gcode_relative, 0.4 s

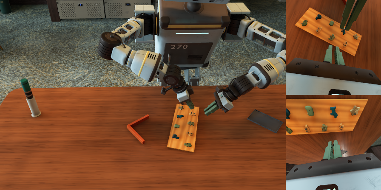R 461 -28 105, 1 50 -87, -100 3 1, 6. L 480 50 82, 0 -65 -76, -100 -1 1, 10. Base. Camera 1353 -278 893, -78 1 -63, 2 100 0

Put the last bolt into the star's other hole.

T1 G91 G1 X-70.1 Y-35.0 Z-18.3 A-14.3 B0.5 C-8.9 S0.2
T2 G91 G1 X14.0 Y73.1 Z12.8 A4.5 B2.0 C3.1 S9.8
